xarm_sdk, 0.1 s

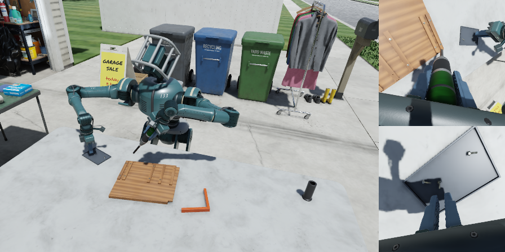R 365 -309 39, 0 0 -100, 67 74 0, 11. L 387 77 242, 0 -57 -82, -47 -73 50, 35. Base. Camera 1360 533 930, -83 -21 -51, -27 96 4
right.set_servo_cartesian([365.2, -308.7, 38.5, 180.0, 0.3, 137.9])
right.set_gripper_position(85)
left.set_servo_cartesian([387.4, 76.8, 242.3, 148.6, -15.2, -23.5])
left.set_gripper_position(269)
base.move(0.0, 0.0, 0.0)

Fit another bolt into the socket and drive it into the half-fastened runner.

right.set_servo_cartesian([363.5, -308.0, 37.0, 180.0, 0.3, 137.7])
left.set_servo_cartesian([387.2, 76.9, 243.5, 148.4, -15.2, -23.5])
left.set_gripper_position(0)
base.move(-0.1, 0.0, 0.0)
